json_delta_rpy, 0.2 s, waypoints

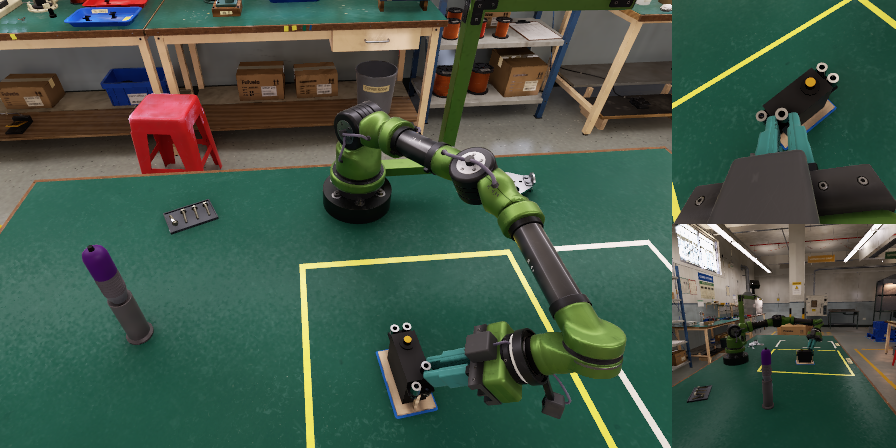R 511 51 92, -29 -65 -70, -91 41 0, 13. Camera 801 -128 683, -73 7 -68, 9 100 0

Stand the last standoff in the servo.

{"arm": {"position": {"x": 0.0, "y": 0.0, "z": -3.0}, "rotation": {"roll": 0.1, "pitch": 0.0, "yaw": -0.1}, "grip": 0.09}}
